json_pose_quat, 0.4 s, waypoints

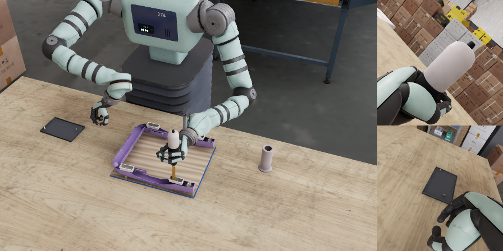R 437 -83 76, 38 11 -92, -23 -95 -20, 2, tips 15 28 90, 15 51 92, 5 36 62. L 592 242 179, 71 -70 0, -70 -71 7, 0, tips 14 -32 102, 17 -37 103, 4 -35 101. Base. Camera 1477 688 1132, -71 -28 -64, -37 93 1
{"right": {"position": [0.437, -0.083, 0.076], "rotation": [0.080, -0.971, 0.131, -0.185], "gripper": 0.002, "thumb": [0.015, 0.028, 0.090], "index": [0.015, 0.051, 0.092], "middle": [0.005, 0.036, 0.062]}, "left": {"position": [0.592, 0.242, 0.179], "rotation": [0.294, 0.663, -0.244, 0.644], "gripper": 0.000, "thumb": [0.014, -0.032, 0.102], "index": [0.017, -0.037, 0.103], "middle": [0.004, -0.035, 0.101]}, "base": [0.000, 0.000, 0.000]}

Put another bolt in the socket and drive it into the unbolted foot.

{"right": {"position": [0.413, -0.192, 0.021], "rotation": [-0.023, -0.943, 0.321, -0.085], "gripper": 0.003, "thumb": [0.015, 0.029, 0.091], "middle": [0.005, 0.036, 0.063]}, "left": {"position": [0.593, 0.242, 0.175], "rotation": [0.296, 0.659, -0.242, 0.647], "thumb": [0.018, -0.048, 0.095], "index": [0.014, -0.016, 0.089]}}
